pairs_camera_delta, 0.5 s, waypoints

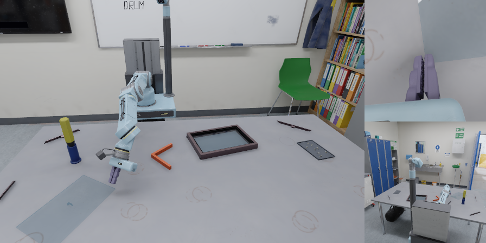R -271 227 850, -27 95 -16, -91 -20 37, 3. Base. Camera 1414, 0 -88 -48

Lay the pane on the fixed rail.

position x=+1 y=+5 z=-5 rotation rx=-0.6 ry=-1.2 rz=-0.5 grip=+4 | base forward=+0 left=+0 turn_left=+0.0
